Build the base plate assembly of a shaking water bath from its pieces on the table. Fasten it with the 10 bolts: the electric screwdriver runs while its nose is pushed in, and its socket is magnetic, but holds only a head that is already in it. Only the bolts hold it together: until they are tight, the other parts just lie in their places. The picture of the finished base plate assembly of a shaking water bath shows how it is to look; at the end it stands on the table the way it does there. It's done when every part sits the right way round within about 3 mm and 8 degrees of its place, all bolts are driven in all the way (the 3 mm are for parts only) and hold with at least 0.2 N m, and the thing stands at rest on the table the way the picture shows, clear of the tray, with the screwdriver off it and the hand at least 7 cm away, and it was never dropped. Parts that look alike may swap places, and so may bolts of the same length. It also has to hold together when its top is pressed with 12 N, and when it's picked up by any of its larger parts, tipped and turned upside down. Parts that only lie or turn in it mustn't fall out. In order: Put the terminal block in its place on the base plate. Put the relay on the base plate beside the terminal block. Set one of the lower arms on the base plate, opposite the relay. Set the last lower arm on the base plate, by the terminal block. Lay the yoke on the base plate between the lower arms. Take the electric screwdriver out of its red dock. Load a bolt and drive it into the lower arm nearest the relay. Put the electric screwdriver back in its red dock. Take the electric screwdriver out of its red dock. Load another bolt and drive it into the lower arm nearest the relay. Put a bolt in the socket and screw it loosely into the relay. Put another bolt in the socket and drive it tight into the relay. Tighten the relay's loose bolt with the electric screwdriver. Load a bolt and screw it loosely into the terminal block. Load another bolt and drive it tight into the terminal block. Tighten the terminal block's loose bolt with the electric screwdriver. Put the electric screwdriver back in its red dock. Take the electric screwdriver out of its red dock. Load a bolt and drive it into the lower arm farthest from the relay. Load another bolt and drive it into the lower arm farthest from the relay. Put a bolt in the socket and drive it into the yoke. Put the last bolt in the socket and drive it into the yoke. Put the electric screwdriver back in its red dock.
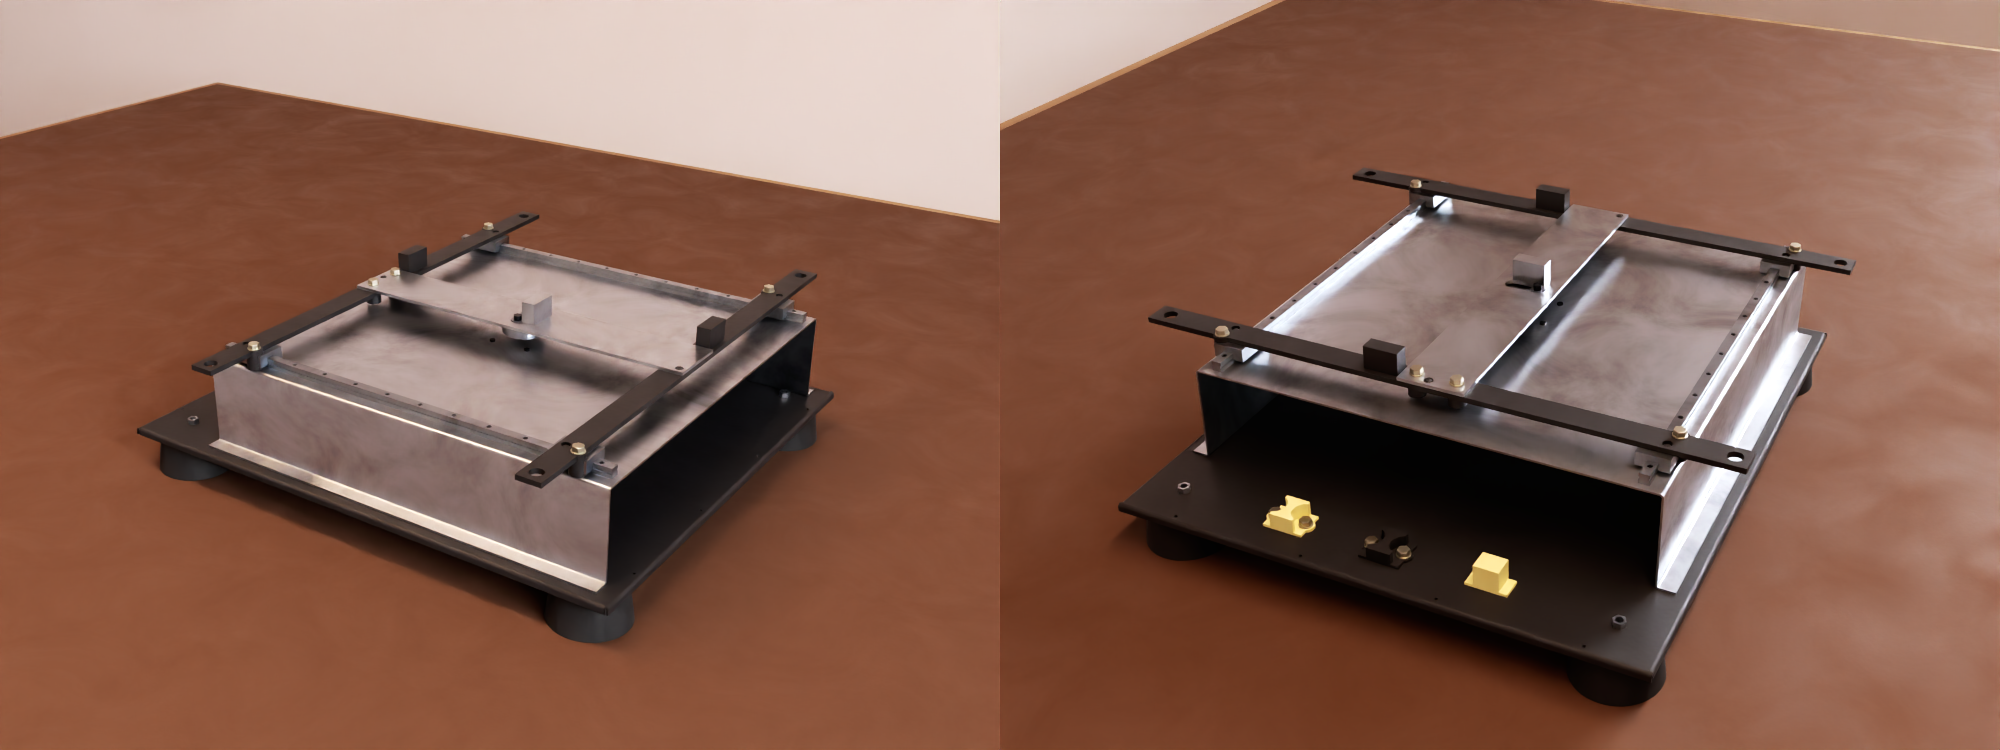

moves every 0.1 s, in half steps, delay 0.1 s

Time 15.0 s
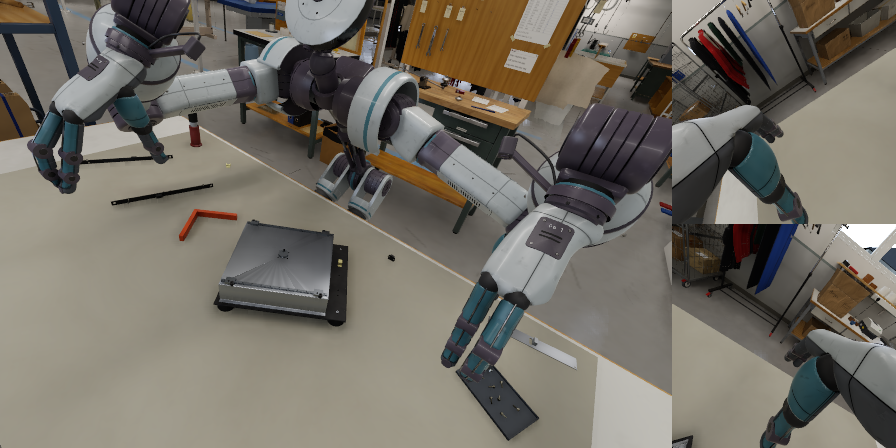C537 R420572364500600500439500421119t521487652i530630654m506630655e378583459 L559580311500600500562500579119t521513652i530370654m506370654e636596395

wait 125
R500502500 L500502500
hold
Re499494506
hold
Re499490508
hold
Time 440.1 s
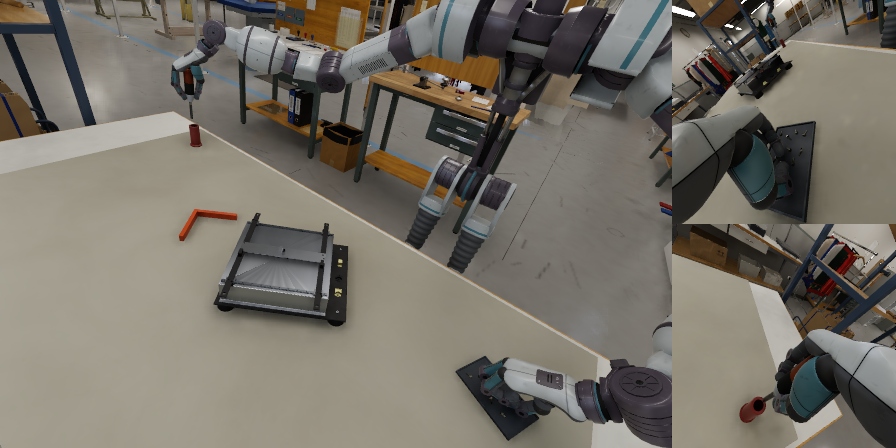C537 R370609572500600500402500479021t522534653i534576655m509576654e507570578 L611661325490599506585511448002t524458633i527426635m508445593e721557354

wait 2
Lt501500501
hold
Lt500498501i500502500
Lt500496500i500505500
hold
Lt500496500i500505500
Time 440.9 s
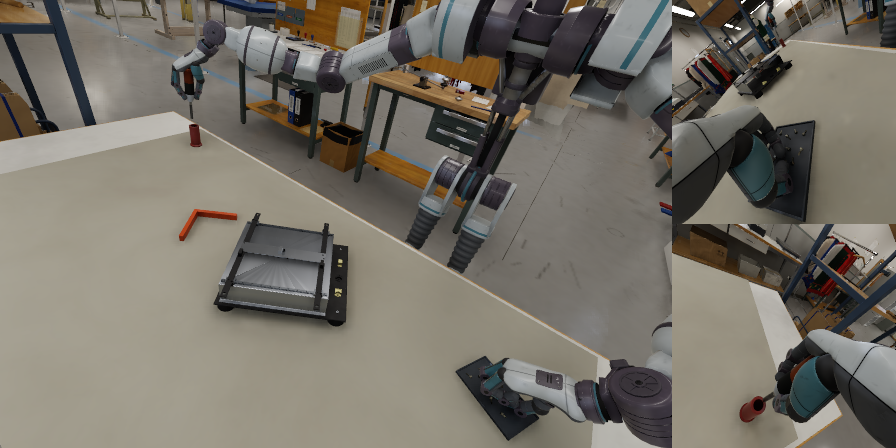C537 R370609572500600500402500479021t522534653i534576655m509576654e507570578 L611661325490599505585511448000t524455633i527428635m508445593e721557354

Li500505500
Lt500497501
Lt500497500i500503500
Lt500496500
Lt500499499i500502499m500500499
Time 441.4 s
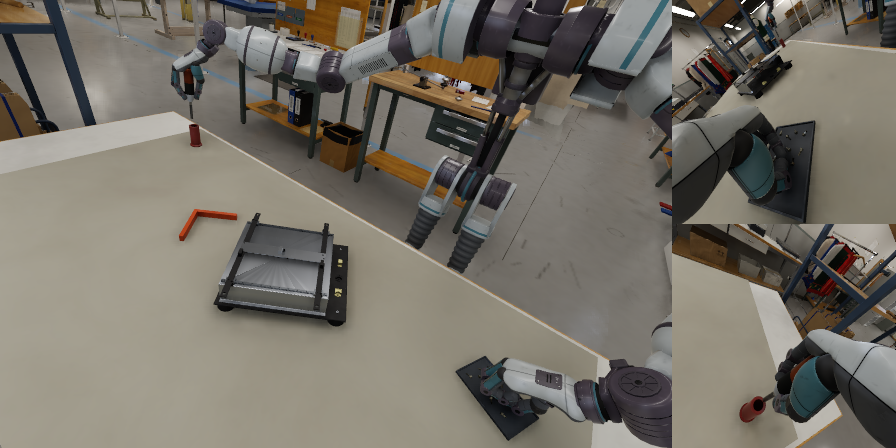C537 R370609572500600500402500479021t522534653i534576655m509576654e507570578 L611661326490599505585511448000t524451633i528433636m508445593e721557354

Lt501498498i501504498m500501496
hold
L500494500m500500496
L500486500m500500496
L502476499m500500496
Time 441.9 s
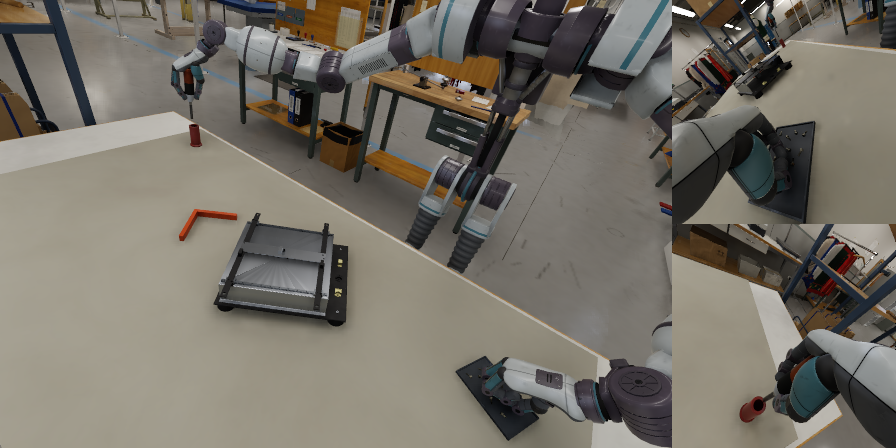C537 R370609572500600500402500479021t522534653i534576655m509576654e507570578 L611661326490599505585511448000t524451633i528435635m508446589e721557354

L503472500t500497499m500500496
L500472500m500500496
L498478501m500500496
L500488500503500500500m500499497
L500496500m500499498
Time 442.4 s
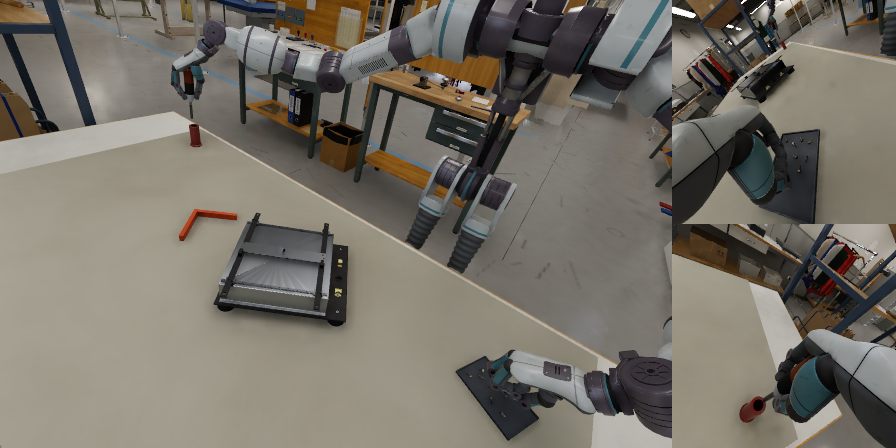C537 R370609572500600500402500479021t522534653i534576655m509576654e507570578 L611654326490599505585511448000t524451633i528435635m509446582e724554354

Le499494496
hold
hold
hold
hold
hold
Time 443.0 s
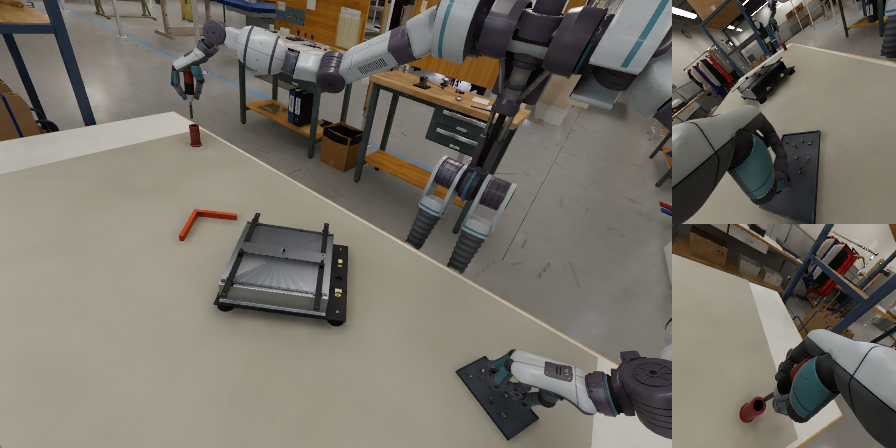C537 R370609572500600500402500479021t522534653i534576655m509576654e507570578 L611654326490599506585512448000t524451633i528435635m509445581e724553353

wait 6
Lt501497498
hold
hold
Li500502499
Lt501497499
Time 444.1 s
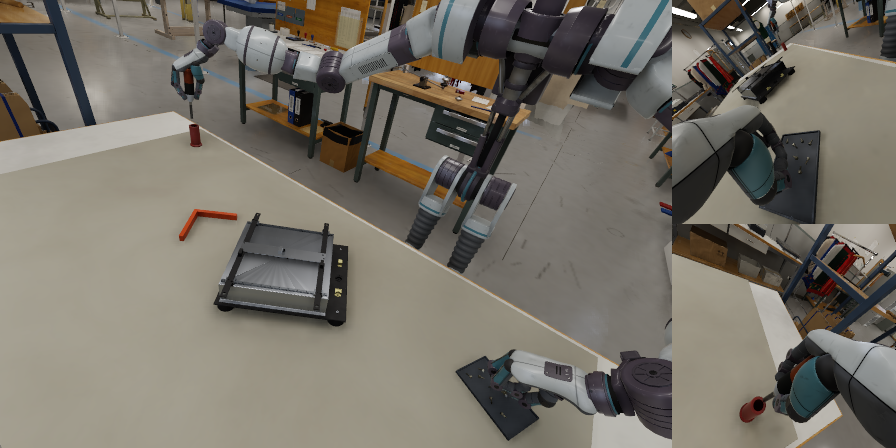C537 R370609572500600500402500479021t522534653i534576655m509576654e507570578 L611654326490599506585512448000t524451633i528435635m509445581e724553353

hold
hold
hold
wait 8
R507496492500498500500 L500496500494496499500t501497498
R516496482500496500500 L500492503487492500500
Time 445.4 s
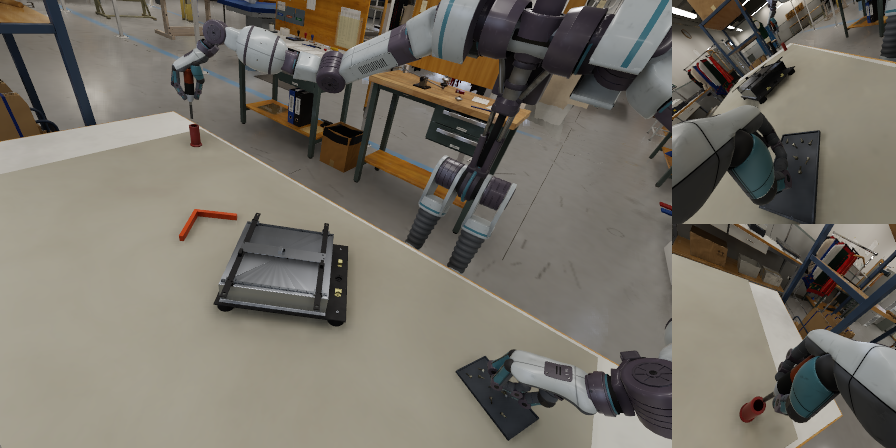C537 R370609572500600500402500479021t522534653i534576655m509576654e507570578 L611654326490599506585512448000t524451633i528435635m509445581e724553353

R530494471500492500500 L501484504480486503500
R545490456500486500500 L503480507474482503500
R559484442500482500500 L503478510471480503500
R569486432499478498500 L500478510471480505500
R567486433499478498500 L502478509473482504500
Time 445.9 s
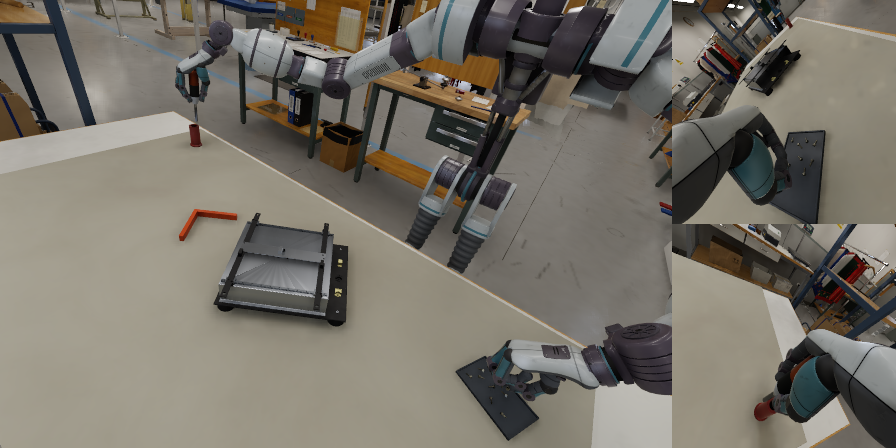C537 R379607562500600501405500469021t522535653i534576655m509576654e514576581 L611650326490598486591503459000t524451633i528435635m509445581e732546355

R560488441500480497500 L500480510475484504500
R556490445500482497500 L498482510478486505500
R557492446499482498500 L500486510480486503500
R559492442499482498500 L501484507477486503500e525524528
R564490439499482498500 L501484507474484503500
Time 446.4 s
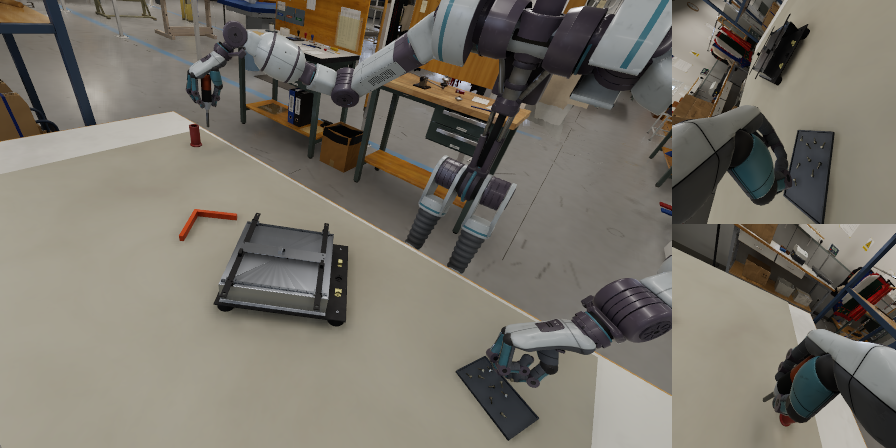C537 R396605546499600501412500453021t522535653i534576655m509576654e523583583 L611645328491592463596499473000t524451633i528435635m509445581e739542358

R570488431499480498500 L501482507473482504500
R576490426500478497500 L501482507470480504500
R575490424500476497500 L498480507468478502500
R574492425500476497500 L498480507468478502500
R572490424499476498500 L498480507467478504500
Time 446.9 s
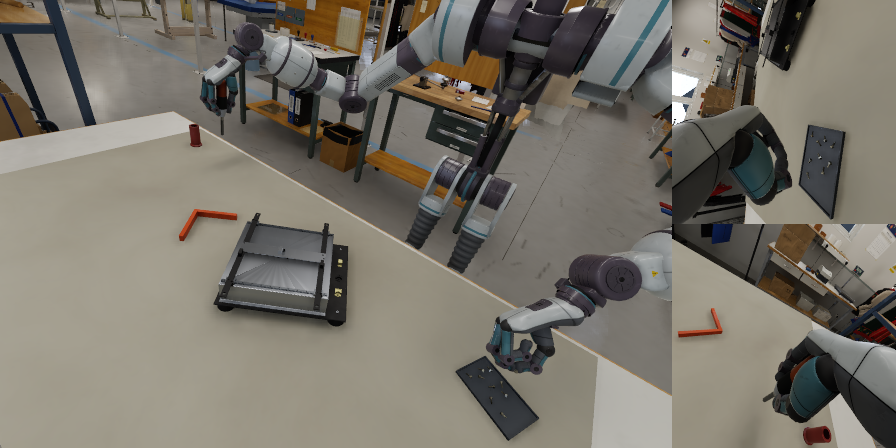C537 R415602527499600502423501436021t522535653i534576655m509576654e531589584 L611639329496580440600498491000t525451633i528435635m509445581e744553367

R577490423497476497500e515516493 L498482507467478504500
R576488426500476497500 L499484506468478502500
R576486426500476497500 L499484506468480502500
R578488425499476498500 L499484506468480502500
R578488425499476498500t505525492 L498484507468478502500
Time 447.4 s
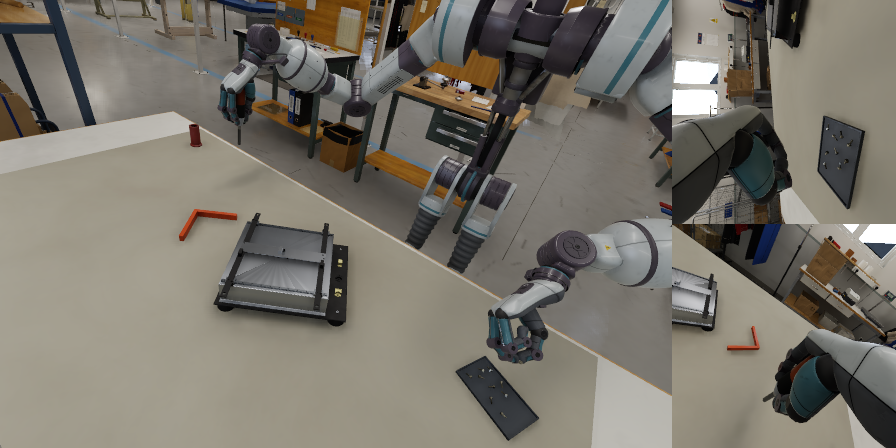C537 R435600507499600502439501421021t522535653i534576655m509576654e535592584 L610633330507560420599502510000t525451633i528435635m509445581e743567375

R575488424500476497500 L498482507468478502500e469564528
R575486424500476497500 L498482507468478502500
R574486425499476498500 L497486505468478502500
R575484427499478498500e489504483 L498486504468478502500
R578486427500478497500 L498486504469478499500
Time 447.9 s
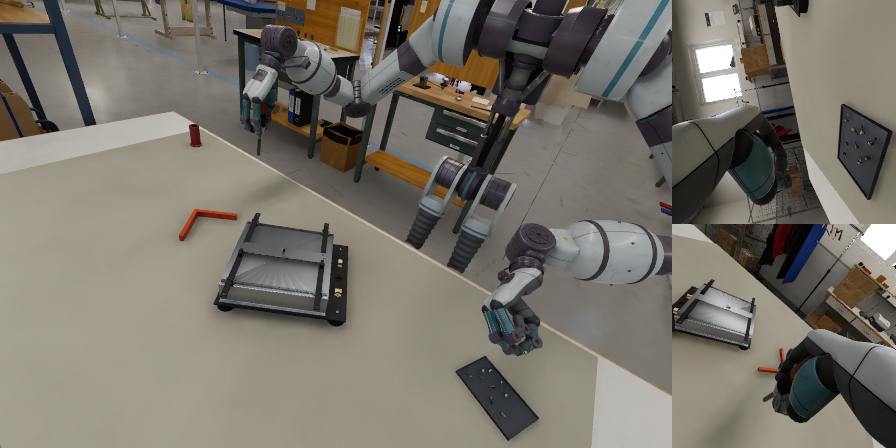C537 R456597486498600503458502409021t522535653i534576655m509576654e534592582 L610626331522537409595512528000t525451633i528435635m509445581e736583382

R578486425499476498500 L497486505472478500500
R575488424499476498500 L498492504476482502500
R575486424499476498500e471502470 L498492501480486501500e472526510
R575488424499476498500 Lt500498499
R578490425500476497500 L500500500
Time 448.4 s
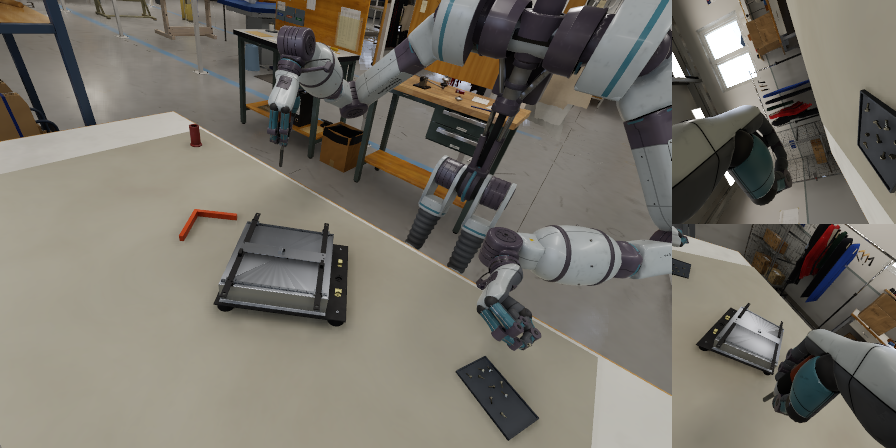C537 R477594466498600503478502402021t522535653i534576655m509576654e528592576 L610621332537515408589522539000t525451633i528435635m509445581e726595389

R578488425500476497500e466504455
R576488426499478498500
R574488425499478498500m500495499
R572488424499476498500e465508434
R572488424499476498500
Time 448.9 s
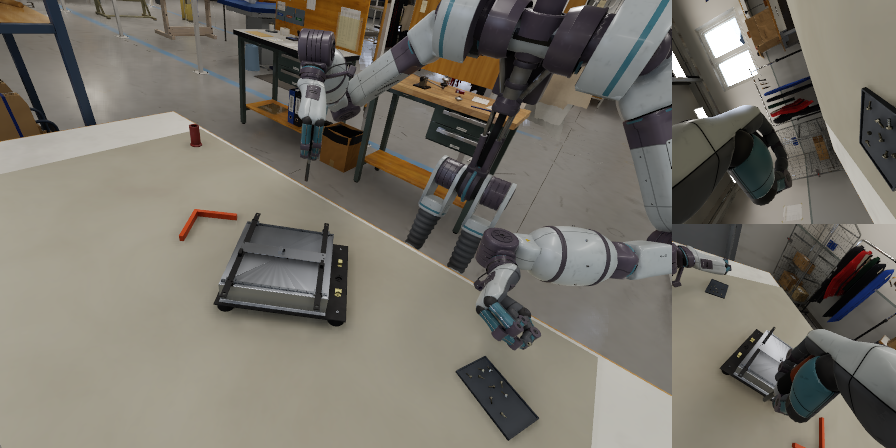C537 R497591446498600503500503400021t522535653i534576655m509576654e519593564 L610621332538514409589522540000t524451633i528435635m509445581e725595389

R575488424499476498500e473514419
R575484424499476498500t504525492
R574484423500476497500e482516401
R571486422499478498500m500495498
R573490421499478498500
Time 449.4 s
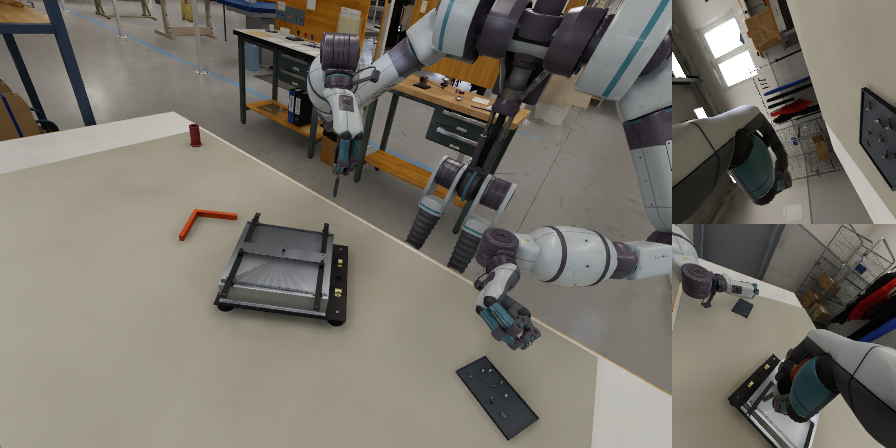C537 R518588425497600503523504403021t522535653i534576655m509576655e511596540 L610621332538514409589522540000t524451633i528435635m509445581e725595389

R574492423499476498500e500514395
R576488426499476498500
R579486429500478500500
R579482429500478500500e513504395
R579486429499476498500
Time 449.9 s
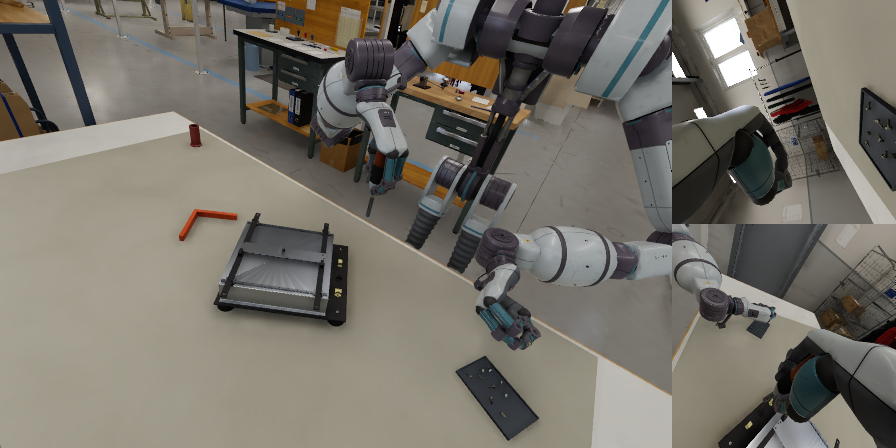C537 R538586404496600503543505410021t522535653i534576655m509576655e510598512 L610621332538514409589522540000t524451633i528435635m509445581e725595389

R576490429499476498500
R576488429499478498500
R576486429500478500500e530492404
R575486427500478500500
R574488425499476498500
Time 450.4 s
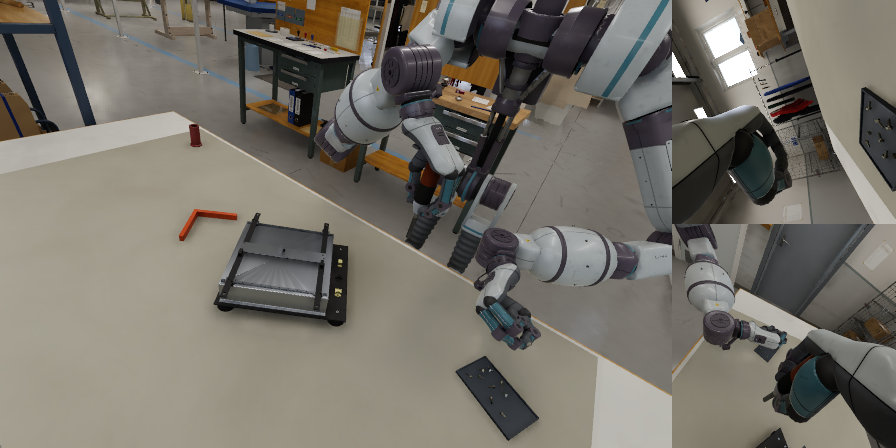C537 R559583384496600503562505422021t522535653i534576655m509576655e516597484 L610621332538514409589522540000t524451633i528435635m509445581e725595389

R575488424499476498500
R575486424499478498500e507458413
R576488426499478498500e483434419
R575490427499478498500e473418424
R575488427499478498500e476408422
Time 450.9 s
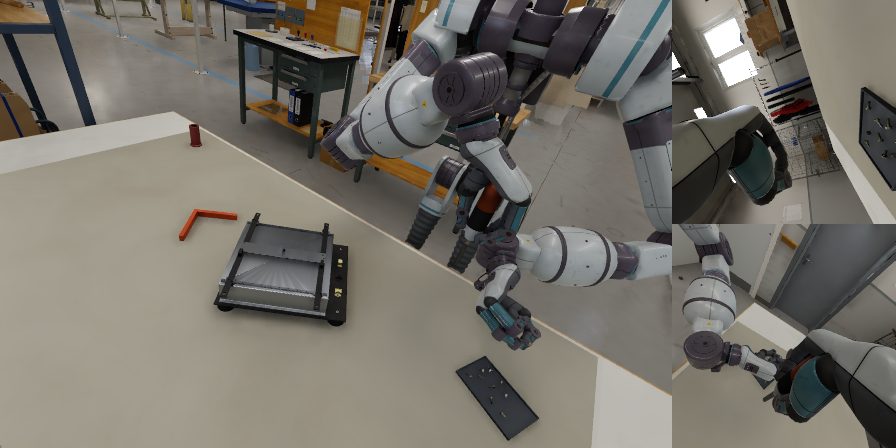C537 R580580363495600503578506437021t522535653i534576655m509576655e520587459 L610622332538514409589522540000t524451633i528435635m509445581e725595389

R572488427499478498500e501424422
R572490427500476497500
R575486427500476497500
R576486429497478497500
R568494438496482498500
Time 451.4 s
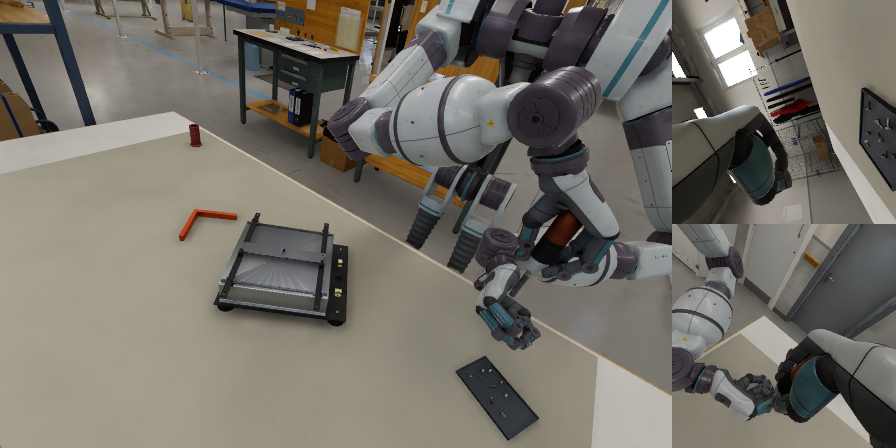C537 R600578343495600503590506456021t522535653i534576655m509576655e525568436 L610622332538514409589522540000t524451633i528435635m509445581e725595389

R546518458497486500500e532476464
R521538478e500480487
R502540493499498498500
R496530501
hold
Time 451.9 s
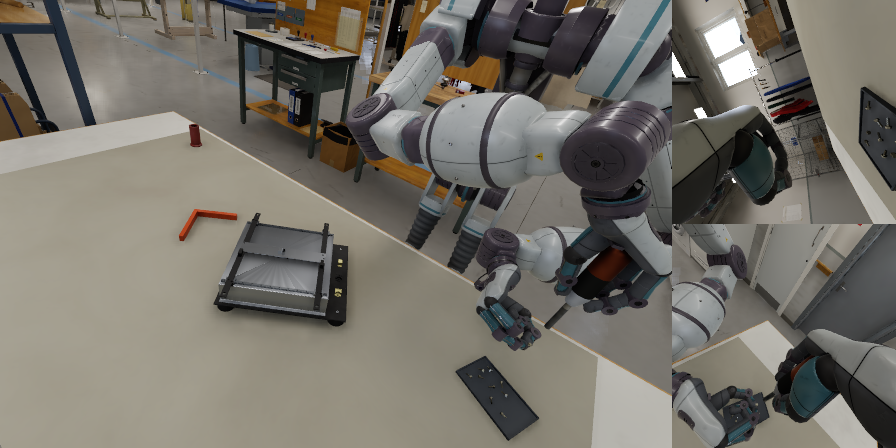C537 R611583332494600502594506466020t522535653i534576655m509576655e533563427 L610622332538514409589522540000t524451633i528435635m509445581e725595389

R500502500
hold
hold
hold
R498496501 L500500500
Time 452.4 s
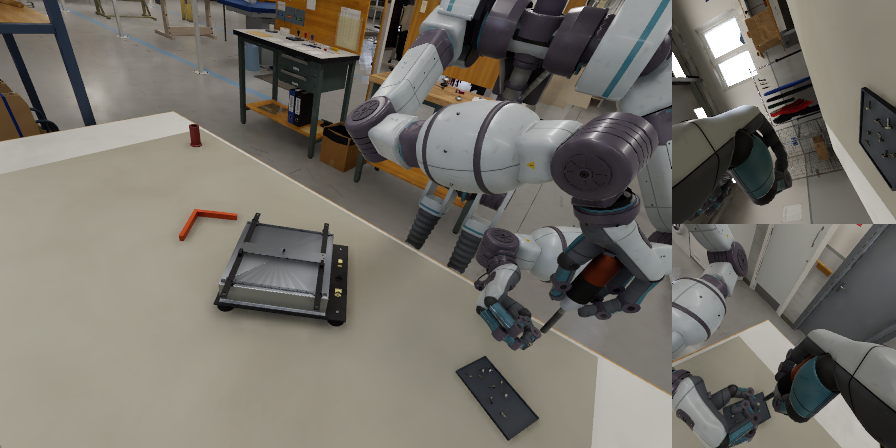C537 R611586332495600502594505466020t522535653i534576655m509576655e533564428 L610621332538514409589522540000t524451633i528435635m509445581e726595388

hold
hold
hold
hold
hold
Ri497482493
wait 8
R500500500m500494497
R500508500
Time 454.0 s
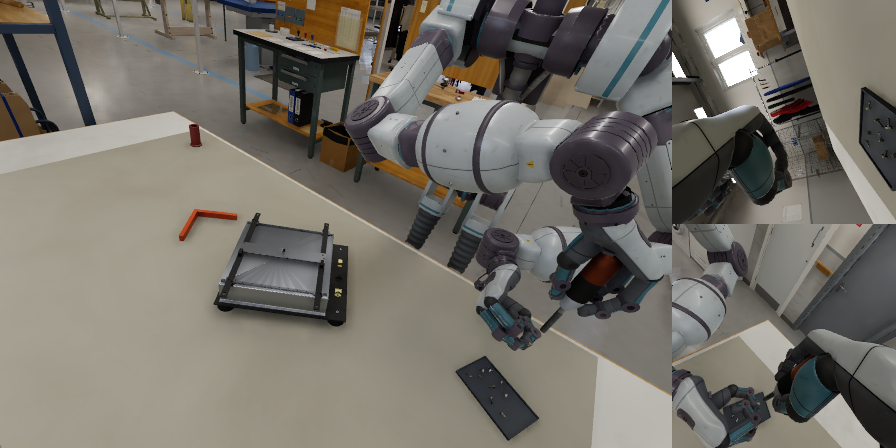C537 R611585333495600502594505466020t522535653i534575655m509576655e532564428 L610622332538514408589522540000t524451633i528435635m509445581e726595388

R500518503
R498524504t503524492m500494498
R498524504498500501500
R498518504
R500510503
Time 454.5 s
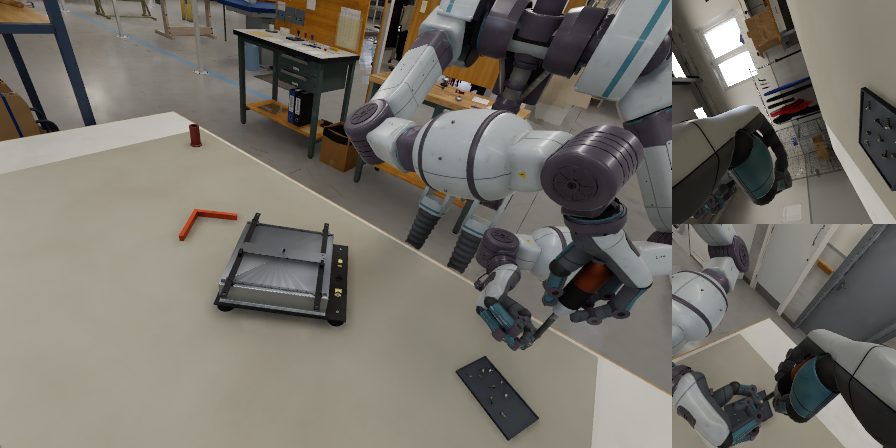C537 R610591333495600501594505466020t522535653i534575655m509576655e532567429 L610622332538514408589522540000t524451633i528435635m509445581e726595388

R500504500
R500502500
R500502500
R500502500t504524492
R502502499
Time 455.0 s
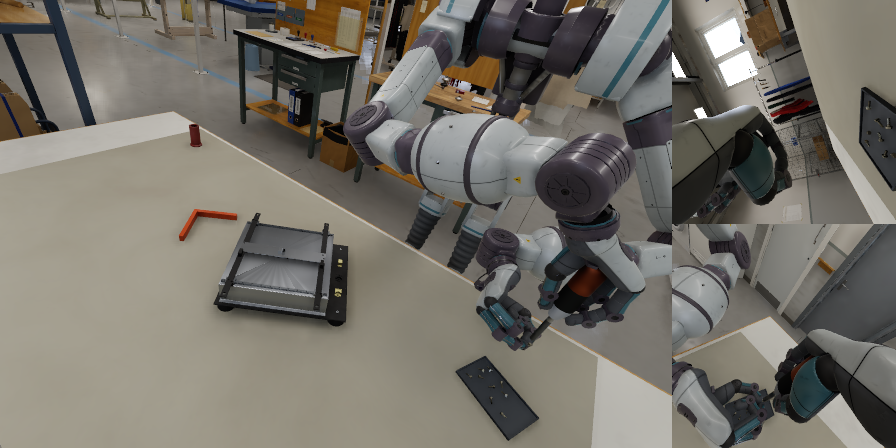C537 R610593333495600501594505466020t521535653i534575655m509576655e532568430 L610622332538514408589522540000t524451633i528435635m509445581e726595388

hold
R500502500
hold
hold
hold
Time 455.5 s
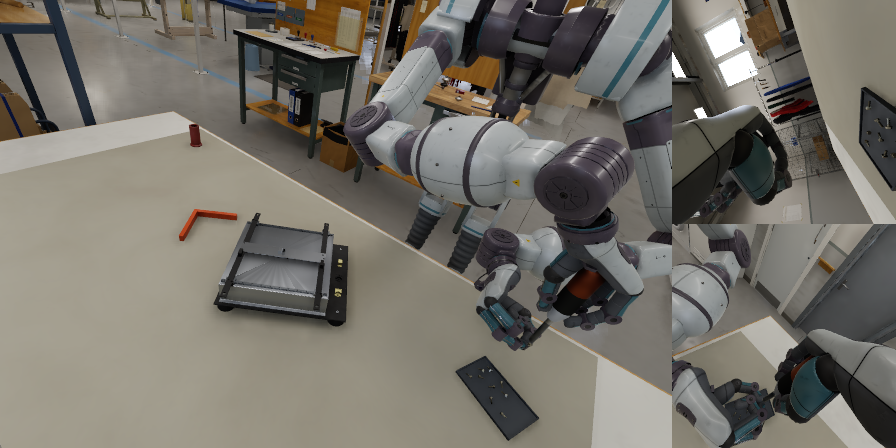C537 R610594333495600501594506466020t521535653i534575655m509576655e533568430 L610622332538514408589522540000t524451633i528435635m509445581e726595388

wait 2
Ri496482493
hold
R500500500
R502502499
hold
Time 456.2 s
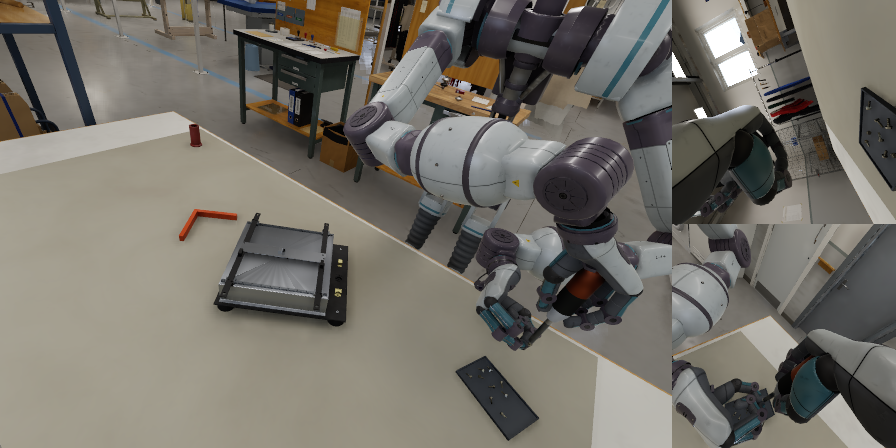C537 R610594333495600501594506466021t521535653i533575655m509576655e533568430 L610622332538514408589522540000t524451633i528435635m509445581e726595388

hold
L500498500
hold
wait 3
R500500500
hold
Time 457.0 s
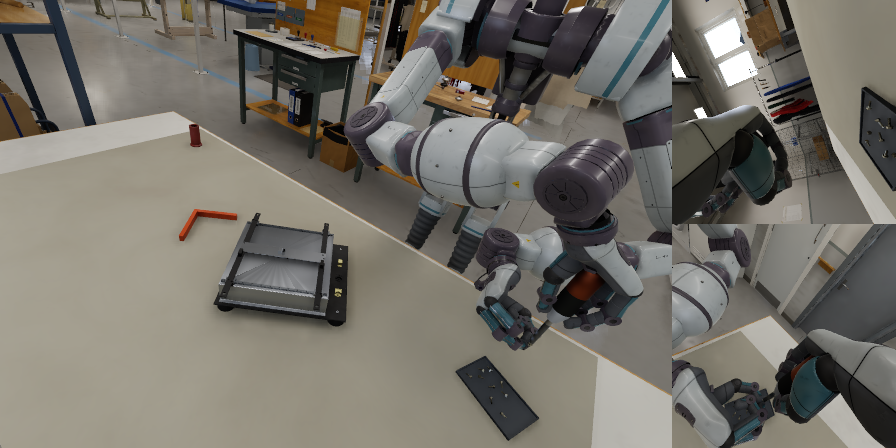C537 R610594333495600501594505466021t521535653i533576655m509576655e533568430 L610621332538514408589522540000t524451633i528435635m509445581e726595388

hold
hold
hold
hold
hold
Rm500494497
R500500500
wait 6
R501500502
hold
